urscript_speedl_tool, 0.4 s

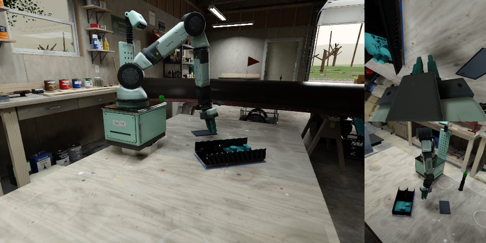R 172 334 1054, 27 96 -8, -60 23 77, 16. Camera 418, 0 26 97, 100 -1 0

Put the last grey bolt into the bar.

speedl(in_tool([-0.088, 0.096, 0.017, 0.31, -0.17, 0.97]), a=5)
rq_move(212)
